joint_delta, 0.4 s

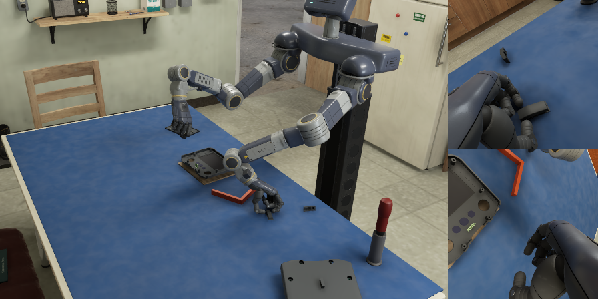R joints 4 67 -13 51 34 -101 -86, 645 -141 938, 28 -25 -93, -5 96 -28, 16, tips 17 25 107, 17 68 108, 6 44 74, -10 40 66, -21 39 59. L joints 17 76 -113 49 86 -105 -159, 487 271 758, 10 35 -93, 93 -35 -3, 13, tips 18 -27 107, 17 -66 108, 6 -43 74, -10 -40 66, -22 -39 60. Torso joints 529. Base. Camera 1356 1382 1728, -46 -76 -45, -86 51 2

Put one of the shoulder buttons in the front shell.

R500500500500500500500501t500500500i500501500m500500500r500500500l501500500 L499499500498499501500492t500495500i501507500m500500500r500500500l500500500 B500500500
